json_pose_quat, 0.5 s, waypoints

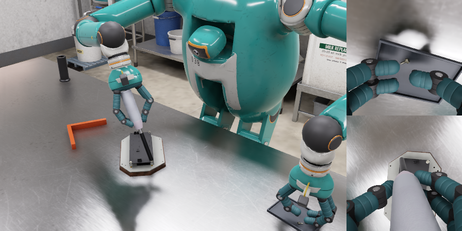R 457 -5 142, 5 40 -92, 82 -54 -19, 18, tips 0 -17 143, 12 20 145, -12 16 145. L 381 453 19, -8 -4 -100, 14 -99 2, 10, tips 0 14 129, 12 -13 131, -12 -13 131. Base. Camera 1029 642 608, -66 -59 -47, -66 75 -1
{"right": {"position": [0.457, -0.005, 0.142], "rotation": [0.168, -0.871, -0.447, -0.115], "gripper": 0.018, "thumb": [0.000, -0.017, 0.143], "index": [0.012, 0.020, 0.145], "middle": [-0.012, 0.016, 0.145]}, "left": {"position": [0.381, 0.453, 0.019], "rotation": [0.015, 0.996, 0.072, -0.043], "gripper": 0.010, "thumb": [0.000, 0.014, 0.129], "index": [0.012, -0.013, 0.131], "middle": [-0.012, -0.013, 0.131]}, "base": [0.000, 0.000, 0.000]}

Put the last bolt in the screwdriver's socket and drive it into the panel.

{"right": {"position": [0.457, 0.020, 0.177], "rotation": [0.075, -0.884, -0.457, -0.067], "gripper": 0.004, "thumb": [0.000, 0.009, 0.129], "index": [0.012, -0.007, 0.133], "middle": [-0.012, -0.002, 0.138]}, "left": {"position": [0.380, 0.453, 0.019], "index": [0.012, -0.013, 0.130], "middle": [-0.012, -0.013, 0.130]}}
